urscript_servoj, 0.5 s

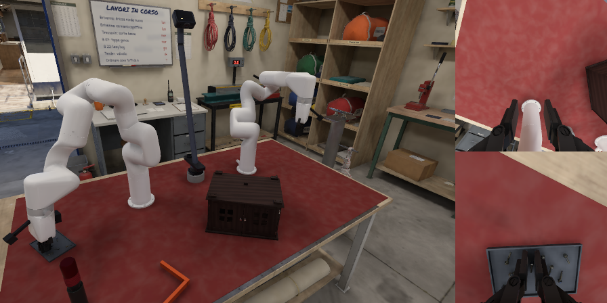R joints -58 9 -12 148 -1 15 -2, 194 -719 32, 2 -15 -99, -92 -39 4, 10. L joints 30 -55 -35 132 -29 97 35, 299 470 330, 0 0 -100, 50 -87 0, 40. Camera 1111 -556 762, -74 52 -42, 55 83 5
servoj([-1.0124, 0.1533, -0.2091, 2.5892, -0.0185, 0.2618, -0.0370]) # right
rq_move(226) # right
servoj([0.5313, -0.9646, -0.6179, 2.3056, -0.5029, 1.6852, 0.6084]) # left
rq_move(142) # left

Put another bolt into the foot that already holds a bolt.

servoj([-1.0364, 0.1562, -0.1795, 2.5928, 0.0112, 0.2532, -0.1454]) # right
